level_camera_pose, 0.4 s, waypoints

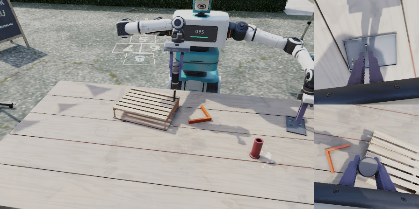R 97 616 1189, -5 94 -34, -99 0 15, 36. L 766 833 1100, 0 100 0, -35 0 -94, 10. Base. Camera 875, 0 56 83, 100 0 0
R524654547495594466401500515036 L692708525500600500465500406010 B500500500

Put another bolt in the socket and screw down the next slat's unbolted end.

R524654548495594466401500515020
